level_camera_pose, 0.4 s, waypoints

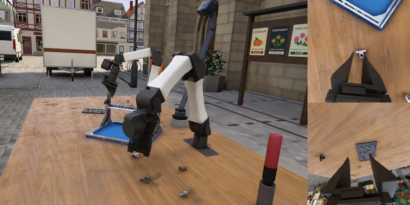R -266 293 1530, -34 94 -3, 6 0 -100, 56. L -50 359 836, -28 89 37, 96 27 7, 28. Camera 408, 1 21 98, 100 -5 0
R434573633466594497506500400056 L488590459472589537596527507028

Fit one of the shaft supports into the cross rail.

R433573633 L490592454477587545590501545028
